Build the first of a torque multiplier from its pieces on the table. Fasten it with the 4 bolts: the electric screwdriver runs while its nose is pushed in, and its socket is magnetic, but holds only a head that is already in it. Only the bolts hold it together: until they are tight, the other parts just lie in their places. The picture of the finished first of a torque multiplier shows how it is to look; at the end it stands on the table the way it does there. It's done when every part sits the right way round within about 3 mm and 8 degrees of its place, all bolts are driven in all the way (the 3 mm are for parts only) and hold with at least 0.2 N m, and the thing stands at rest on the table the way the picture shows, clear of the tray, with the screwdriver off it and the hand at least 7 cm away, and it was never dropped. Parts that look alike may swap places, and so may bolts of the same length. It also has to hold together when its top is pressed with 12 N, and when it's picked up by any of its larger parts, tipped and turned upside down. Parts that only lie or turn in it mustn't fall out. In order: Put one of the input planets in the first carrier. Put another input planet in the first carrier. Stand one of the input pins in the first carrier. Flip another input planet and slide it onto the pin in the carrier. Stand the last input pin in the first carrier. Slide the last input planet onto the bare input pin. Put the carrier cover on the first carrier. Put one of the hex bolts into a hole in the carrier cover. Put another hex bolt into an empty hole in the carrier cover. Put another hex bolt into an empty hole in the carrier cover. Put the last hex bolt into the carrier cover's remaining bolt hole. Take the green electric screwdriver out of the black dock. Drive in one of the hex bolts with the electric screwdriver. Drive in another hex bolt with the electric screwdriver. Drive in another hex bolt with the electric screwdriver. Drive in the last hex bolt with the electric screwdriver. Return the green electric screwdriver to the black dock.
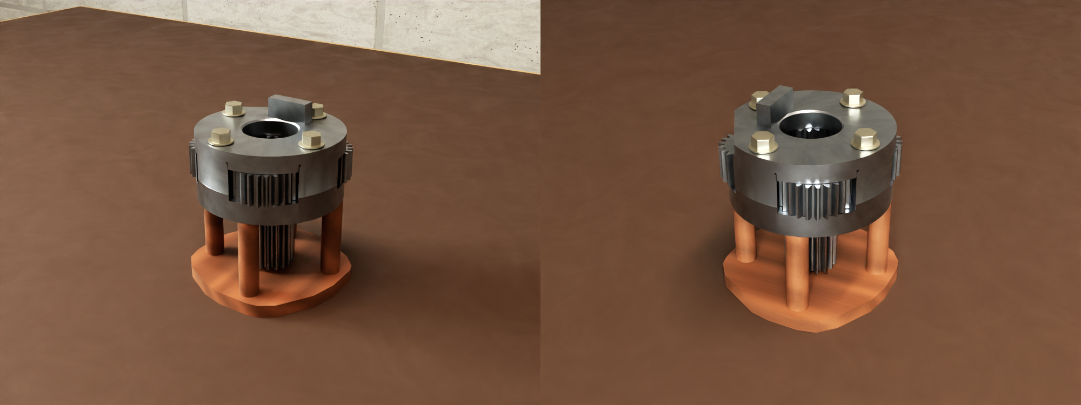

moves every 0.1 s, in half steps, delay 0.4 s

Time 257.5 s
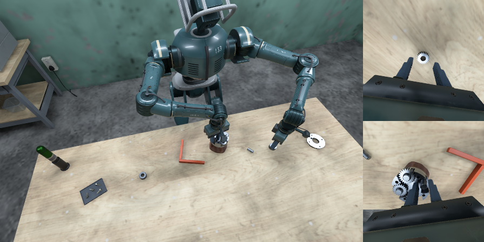C553 R535707373500600499409500457025e461637376 L612716371499600499434499425052e644645438

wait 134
R500490500 L500508500
R500480500 L499520502
R500462500 L499532502e497506497
R501444498 L500540500
R501446498 L502536501
R500464500 L502528501
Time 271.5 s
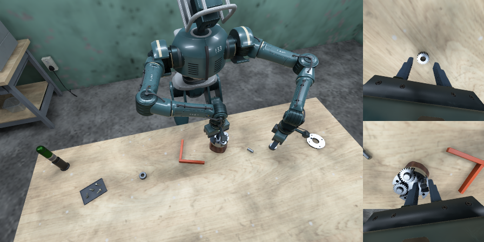C553 R535705373500600499409500458025e461636376 L612718371499600499434499425052e644646438

R500480500 L500516500
hold
R500498500
L500498500502500501460
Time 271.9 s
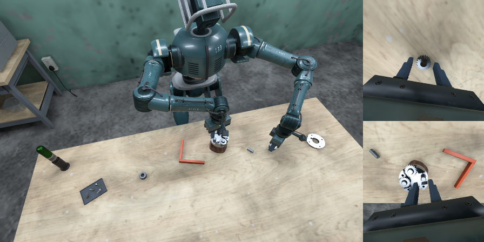C553 R535694373501600499410500457025e460630376 L612726371499600499434499425052e643649437

L500498500502500501460
L498500499499500502460
L500500500497500501460
L500500500500500500490
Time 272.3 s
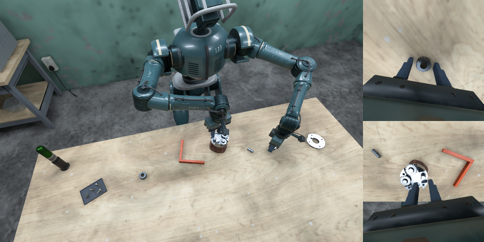C553 R534693373500600499409500457025e460630376 L612727371499600499434499425052e643649437

L500500500501500498490
L500500500500500500490
hold
hold
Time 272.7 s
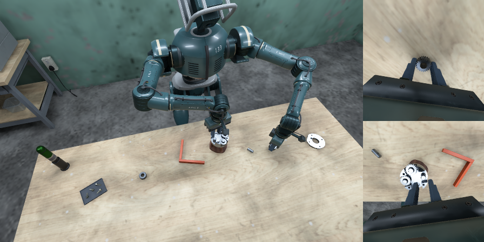C553 R534693373500600499409500457025e460630376 L612726371499600499434498425036e643649437

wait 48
R500500500501500498527 L500494500
R499498497503500492500 L500482500
R497494497505500481500 L496462501499500502500
R496490494507500469500 L487436500499496508500
